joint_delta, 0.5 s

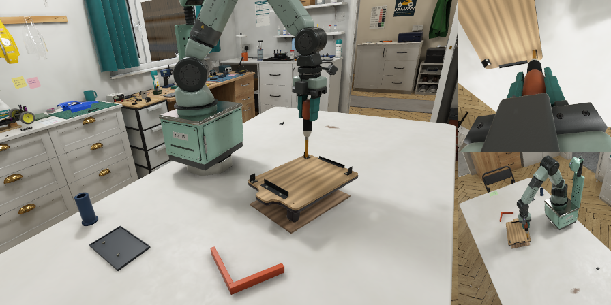R joints -36 26 -27 120 19 38 105, 392 69 238, 0 1 -100, -95 32 0, 34. Camera 717 -763 517, -57 71 -41, 80 59 -8

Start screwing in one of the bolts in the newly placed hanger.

R503508504503505488496490
